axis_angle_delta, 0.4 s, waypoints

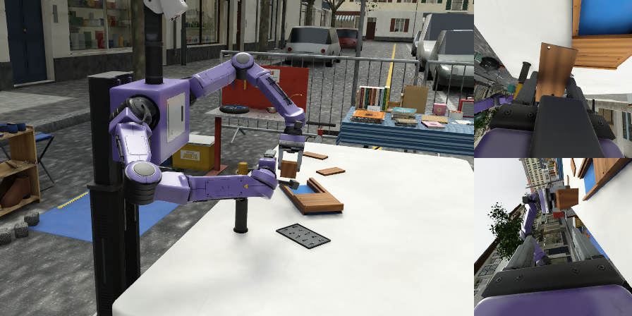R 481 -97 962, 0 100 -1, 0 -1 -100, 74. L 528 102 902, 0 -68 -74, 100 5 -5, 58. Base. Camera 635 -1515 1392, -18 94 -28, 98 19 3

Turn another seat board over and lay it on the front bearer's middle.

right position: 0.0 0.0 0.0; rotation: -0.50 -0.51 -0.70 0.1
left position: 3.5 2.7 -2.0; rotation: 0.47 -0.47 -0.74 44.8; gripper: 4.8
base: 0.0 0.0 0.0
